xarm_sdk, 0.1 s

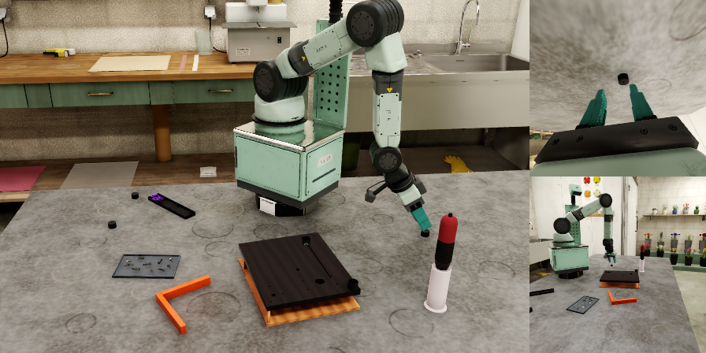R -55 409 56, -37 38 -85, -73 -68 1, 42. Camera 1141 841 712, -71 -58 -40, -63 78 0
arm.set_servo_cartesian([-55.0, 409.1, 56.5, 179.3, 31.8, -47.4])
arm.set_gripper_position(382)

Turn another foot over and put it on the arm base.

arm.set_servo_cartesian([-66.1, 408.9, 42.0, 180.0, 34.2, -45.1])
